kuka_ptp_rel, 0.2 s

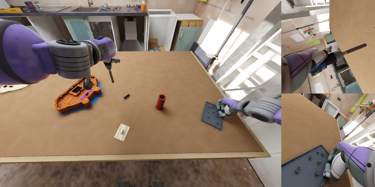R joints 62 86 -64 104 41 -33 59, 458 -452 760, 0 0 -100, 98 -21 0, 3, tips 18 34 107, 19 59 107, 6 43 74, -10 40 66. L joints 140 51 -113 131 17 -70 20, 581 169 1054, 77 54 -34, -57 82 2, 0, tips 63 -97 79, 22 -47 87, 5 -41 80, -11 -36 71. Torso joints 377. Base. Head 0 50. Camera 180 0 1251, 64 0 -77, 0 -100 0

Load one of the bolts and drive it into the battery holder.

R: PTP_REL {A1 0.01, A2 -0.01, A3 0.00, A4 -0.11, A5 0.13, A6 0.08, A7 -0.15}
R: GRIP(1.5)
R: SET_thumb({thumb_x 0.0, thumb_y 1.9, thumb_z 0.0})
R: SET_index({index_x -0.2, index_y -1.4, index_z 1.1})
L: GRIP(0.1)
